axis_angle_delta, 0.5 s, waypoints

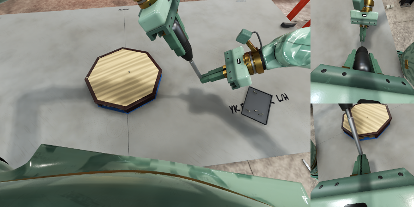R 456 -121 129, 0 74 -68, 100 0 0, 2. L 454 -20 258, 1 -57 -82, -99 12 -10, 36. Base. Camera 172 8 488, 43 6 -90, 14 -99 0

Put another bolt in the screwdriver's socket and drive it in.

right position: 0.0 -0.1 0.1; rotation: -0.89 0.43 -0.16 0.6; gripper: 1.7
left position: 0.0 0.0 0.1; rotation: -0.99 -0.12 0.07 0.3; gripper: 1.4
base: -0.1 0.1 0.0
